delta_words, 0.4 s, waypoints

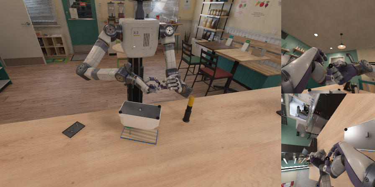R 118 379 682, 97 -3 24, 23 50 -84, 4, tips 18 32 106, 18 59 108, 7 44 67, -10 42 59, -21 40 53. L 123 377 680, -97 1 -24, -11 87 49, 19, tips 17 -23 107, 17 -71 108, 6 -43 74, -10 -40 66, -21 -39 59. Base. Camera 687, 1 55 84, 100 -2 0

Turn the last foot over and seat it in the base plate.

R right 0 close 3t500501499i501497498m500500500r500499501l501501501 L left 14 near 3 tipleft 1 close 1t500499500i500500500m500500500r500500500l501500499
